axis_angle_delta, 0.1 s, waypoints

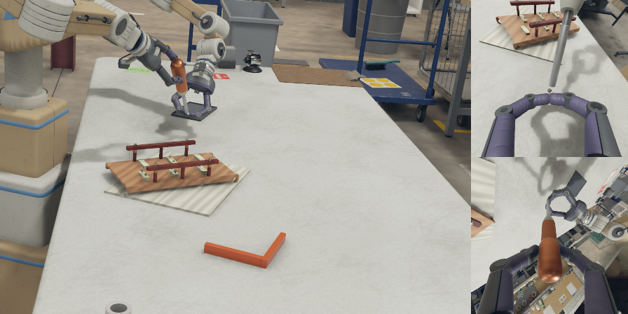R 423 27 221, 40 74 -54, -40 67 63, 29, tips 0 -23 145, 0 22 145. L 418 151 64, 0 -76 -65, -96 -17 21, 0, tips 0 6 129, 0 -6 129. Base. Camera 1030 -1779 739, -22 91 -36, 96 27 9

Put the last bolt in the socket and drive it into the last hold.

right position: -0.1 0.0 0.1; rotation: 0.99 0.12 -0.05 0.1; gripper: 1.5; thumb: 0.0 2.3 -0.9; index: 0.0 -3.2 -1.5
left position: 0.0 -0.4 0.4; rotation: 0.57 -0.75 0.34 0.2; thumb: 0.0 -0.1 0.0; index: 0.0 0.5 -0.3
base: 0.0 0.1 0.0
